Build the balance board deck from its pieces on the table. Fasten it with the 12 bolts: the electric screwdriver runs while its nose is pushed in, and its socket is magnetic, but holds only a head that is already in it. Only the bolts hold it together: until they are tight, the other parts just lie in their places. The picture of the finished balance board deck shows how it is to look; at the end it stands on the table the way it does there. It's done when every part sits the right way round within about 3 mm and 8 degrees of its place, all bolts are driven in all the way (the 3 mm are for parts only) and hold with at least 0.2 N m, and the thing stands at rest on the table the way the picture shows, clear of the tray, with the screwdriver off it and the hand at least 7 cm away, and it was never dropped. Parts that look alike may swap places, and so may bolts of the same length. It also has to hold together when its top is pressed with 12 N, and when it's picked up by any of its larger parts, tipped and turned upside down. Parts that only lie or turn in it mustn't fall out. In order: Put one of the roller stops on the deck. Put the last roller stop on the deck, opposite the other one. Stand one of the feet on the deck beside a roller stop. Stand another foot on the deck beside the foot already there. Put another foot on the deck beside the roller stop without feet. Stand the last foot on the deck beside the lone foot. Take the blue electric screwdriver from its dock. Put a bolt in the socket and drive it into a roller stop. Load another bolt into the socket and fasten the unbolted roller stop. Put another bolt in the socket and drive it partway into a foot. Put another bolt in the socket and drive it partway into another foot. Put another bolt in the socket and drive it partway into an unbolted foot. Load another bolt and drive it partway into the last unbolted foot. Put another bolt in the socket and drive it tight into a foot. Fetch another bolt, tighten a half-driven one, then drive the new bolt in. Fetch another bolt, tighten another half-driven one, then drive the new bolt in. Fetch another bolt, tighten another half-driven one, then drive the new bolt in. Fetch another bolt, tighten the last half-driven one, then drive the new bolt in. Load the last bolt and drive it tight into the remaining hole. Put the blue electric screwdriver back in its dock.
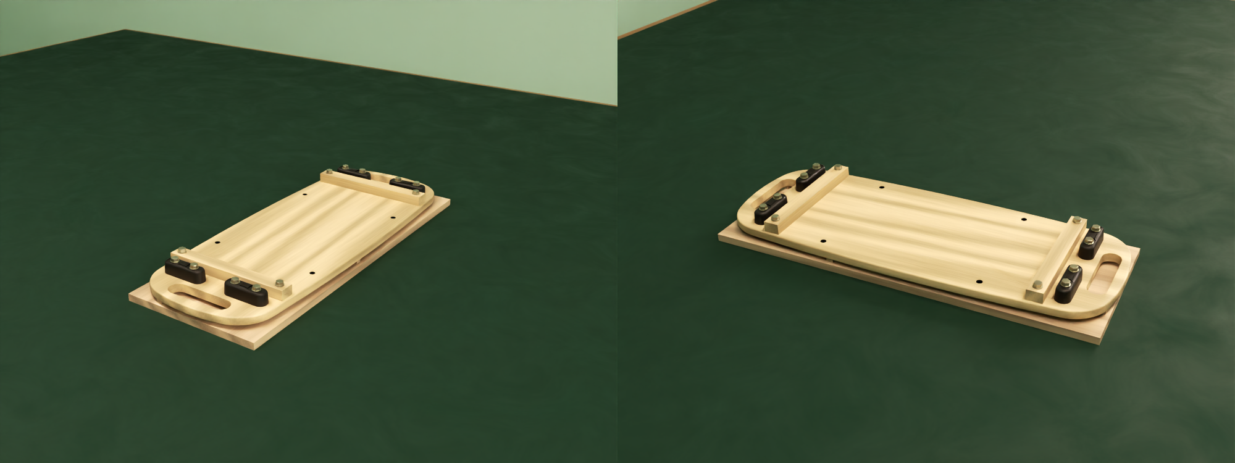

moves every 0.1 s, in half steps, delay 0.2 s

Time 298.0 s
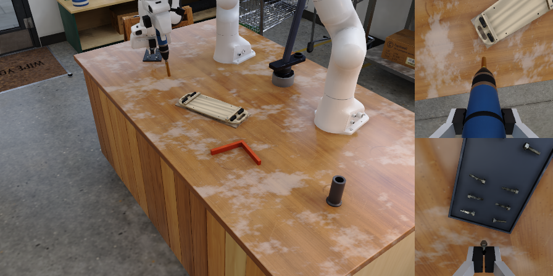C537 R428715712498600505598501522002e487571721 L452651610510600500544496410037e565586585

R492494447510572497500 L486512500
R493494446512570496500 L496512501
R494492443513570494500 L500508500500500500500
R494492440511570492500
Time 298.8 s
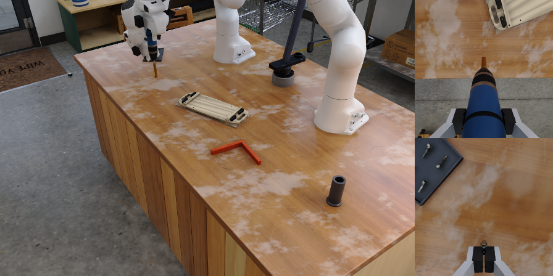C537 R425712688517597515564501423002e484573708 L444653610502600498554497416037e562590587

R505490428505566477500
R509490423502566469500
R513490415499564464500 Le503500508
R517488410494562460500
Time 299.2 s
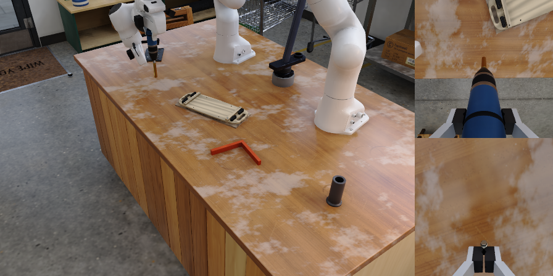C537 R425711673535593507517502401002e480576705 L444653610502600498554498416037e562590587

R519488406490558458500
R519488406484554457500
R525488404478550455500
R527486403474544452500
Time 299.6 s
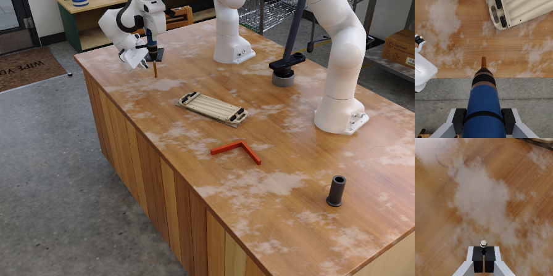C537 R428708654558580484471502404002e473582702 L444653610502600498555497416037e562590588

R531486402468538452500
R537484400464532452500
R539486406463528458500
R535490418467522467500
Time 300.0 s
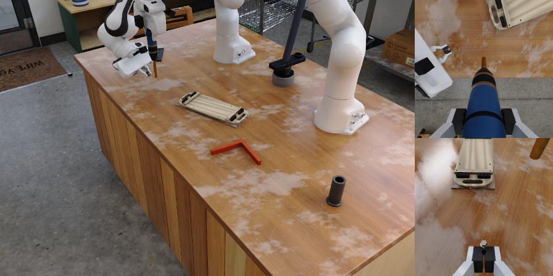C537 R434705632571551451442502418002e465590702 L444653610502600498554498416037e562590588

R531494436475516476500
R525498455484512484500
R518502473
R512506486496502498500
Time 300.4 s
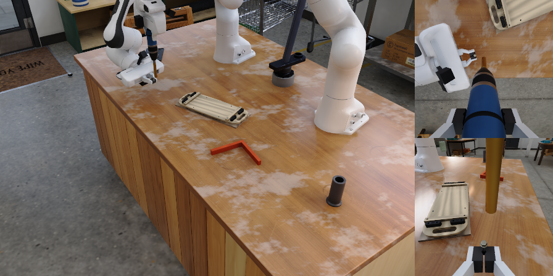C537 R442703615571519432430502428002e458598701 L444653610502600498554497416037e562590588

hold
R502502499500502500500
R500500500
hold
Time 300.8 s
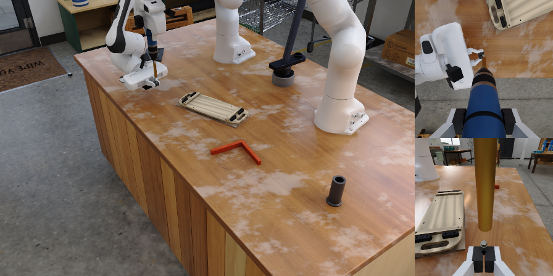C537 R445703610569514429429502430002e457600700 L444653610502600498554497416037e562590588

hold
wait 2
R500500500500502500500
hold
hold
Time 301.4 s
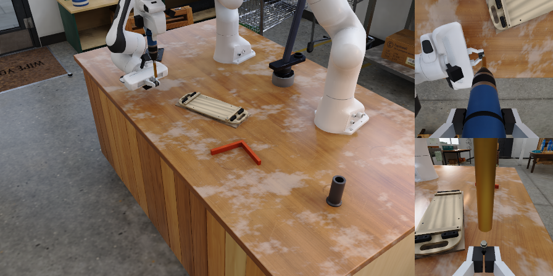C537 R445703610569514429428502431002e457600700 L444653610502600498554497416037e562590588

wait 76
L500502500
L501506502
L501512502
L501516502
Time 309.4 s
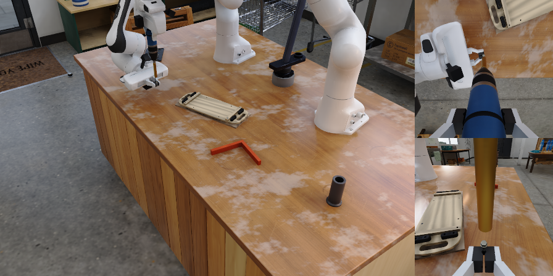C537 R445703610568514428427502431002e457599700 L444653610502600498554498416037e562590588

L500516500
L500512500
L500508500500502500500
L501506502500504500500
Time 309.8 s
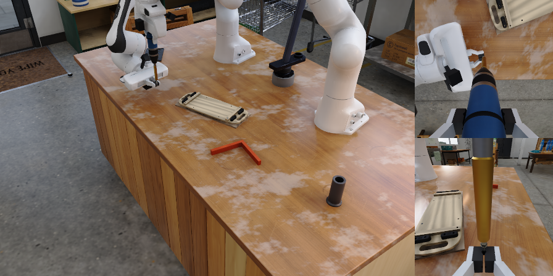C537 R445703610568514428427502431002e457599700 L444656610502600498554497416037e562591588

L501504502500520500500
R500498500 L500502500500542500500
R500498500 L500500500502558499500
L500500500502566499500
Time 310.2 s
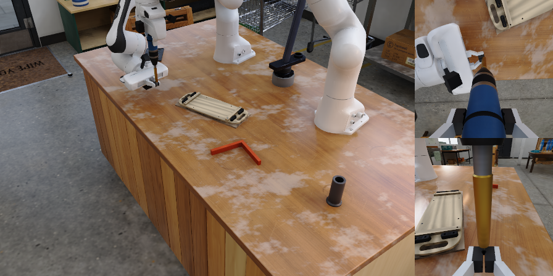C537 R445703610568514428427502431002e457599700 L444658611502600498548497413037e562591588

L501500502500570500500
L501502502500572500500
L500502500500572500500
L502502499502570499500
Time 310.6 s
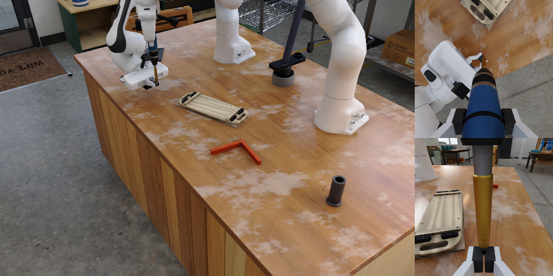C537 R445703610568514428427502431001e457599700 L444658611502600497501497400037e561591586

L502500499500558500500
L501500502500542500500
L500500500500524500500
L500500500
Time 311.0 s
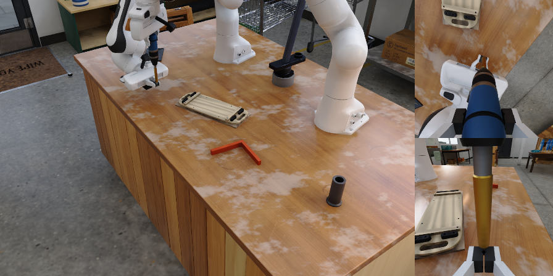C537 R445703610568514428427502431001e457599700 L444658611501600497452498412037e561591584

hold
hold
hold
hold
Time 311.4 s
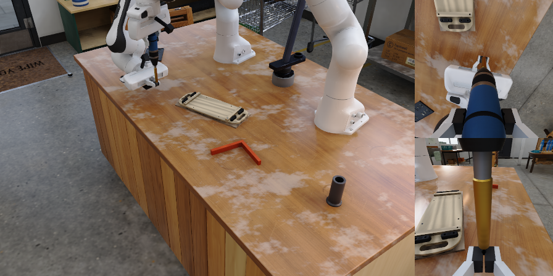C537 R445703610568514428427502431002e457599700 L444658611500600497443498418037e561591584

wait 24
R500502500500500500514
R500502500500500500512
hold
hold
hold
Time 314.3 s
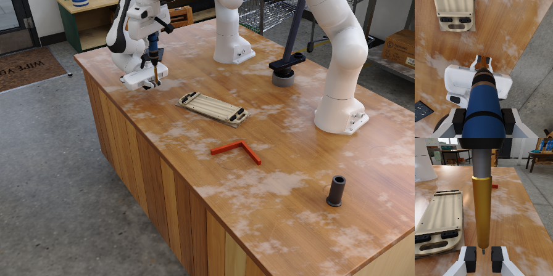C537 R445703610568514428427502431014e457599700 L444658612500600497443498418037e561591584

R501498502
R496500505 L500496500
R491500511 L500490500
R483502524501498502496 L504486499
R477502541506496505500 L514486495
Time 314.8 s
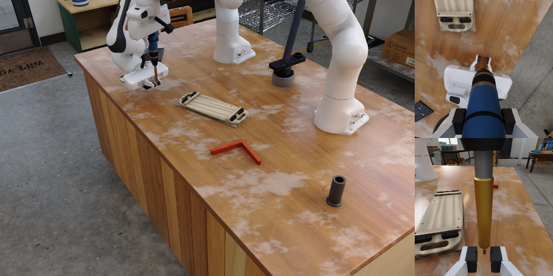C537 R444703611568514428427502431014e457599701 L444658611500600497443498418037e561591584

R473502559510494510500 L532496490500496500500
R476504576516490516500 L550506484500492500500
R479508591521486522500 L569518480500490500500
R483510600524482527500 L583530475500490500500
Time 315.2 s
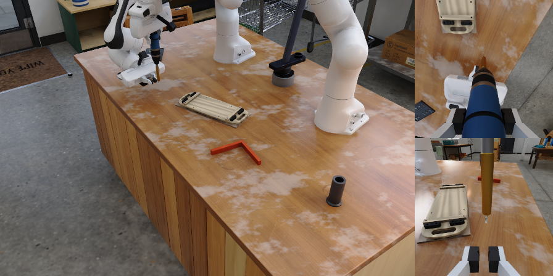C537 R440704619569520431429502430009e458597703 L448657610500600497444498417037e564587583

R485512606526480530500 L586536476500488497500
R483510610528480532500 L577538477500490497500
R481510612526480533500 L559536483499492498500
R481512612524480534500 L539536489
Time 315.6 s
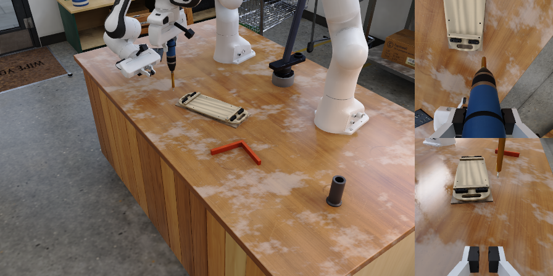C537 R436706640571543444437501422009e464589706 L464663606500600497451498413037e577576580

R483514610523480535500 L521530495502498499500
R480514607523480535500 L507524500
R479514605521480537500 L500514500
R478514607519480538500 L498508501
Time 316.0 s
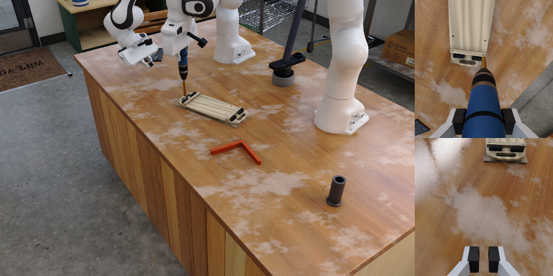C537 R432708664563568462448501415009e472581709 L474671603501600498454498411037e581573579

R479512608519480538500
R480510607519480538500
R480510607516480540500 L500498500
R480512607513480540500
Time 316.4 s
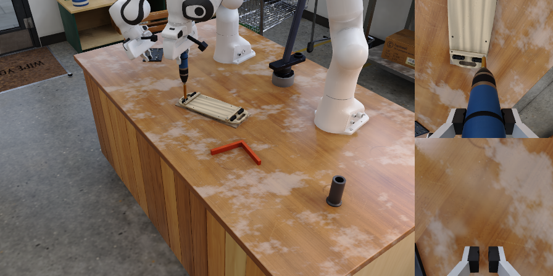C537 R427711687546587481460500408009e479575712 L473674603501600498454499411037e580574579

R480510607513482540500
R481508604512482538500
R482510596510484535500
R487520578506488530500
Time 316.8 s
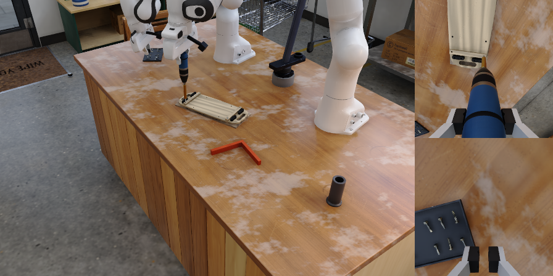C537 R423713710521598494474500403009e484572716 L473674603501600498454499411037e580574579

R489526554506492523500
R495530531505494514500
R498528514
R499522506
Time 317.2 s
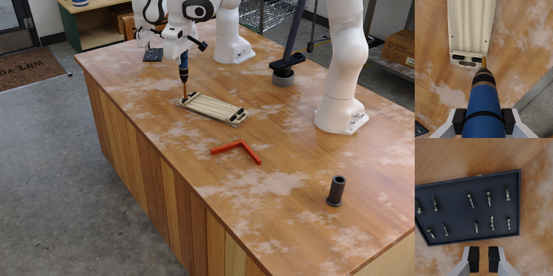C537 R420716727501600500483500401009e482573720 L473674603501600498454499411037e580574579

R498512501
R500504500
hold
hold
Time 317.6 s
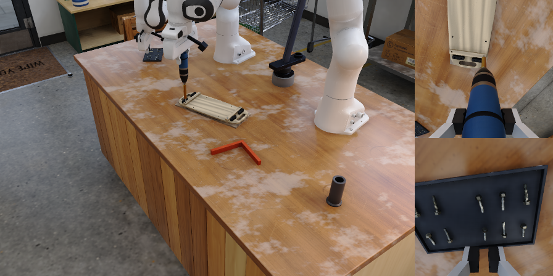C537 R420721729498600501484501401009e478576721 L473674603501600498454499411037e580574579

hold
hold
hold
hold
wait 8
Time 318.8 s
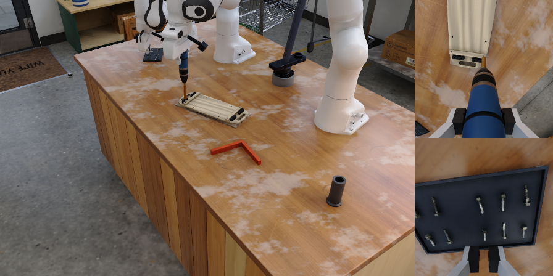C537 R420721729498600501484501401009e478576721 L473674603501600498454499411037e580574579

hold
hold
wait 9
L500500500
L500504500
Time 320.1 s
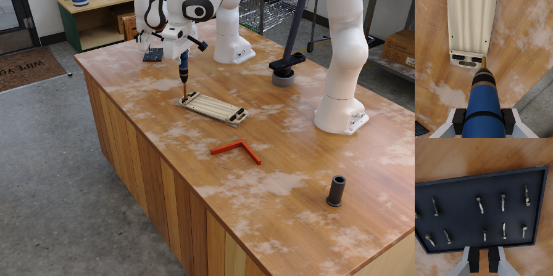C537 R420721729498600501484501401009e478576721 L473674603501600498454499411037e580574579

L500506500
L498504501
L500502500
L500504500
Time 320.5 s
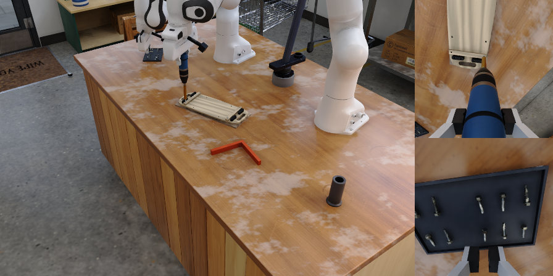C537 R420721729498600501484501401009e478576721 L473675603501600498454499411037e580574579

L502506499
L502506499
L500504500
L498504501
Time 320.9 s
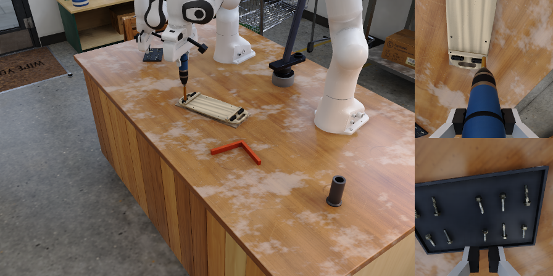C537 R420721729498600501484501401009e478576721 L473676603501600498454499411037e579574579

hold
L500500500
hold
hold
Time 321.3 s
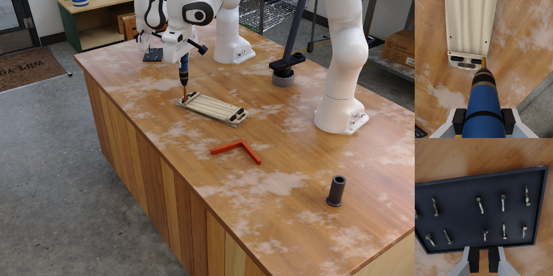C537 R420721729498600501484501401009e478576721 L473677603501600498454499411037e579575579

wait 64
R500502500 L500500500
R499508498500498500500
R499514498500496500500 L500502500
R499516498500496500500 L500506500
R497516500498496501500
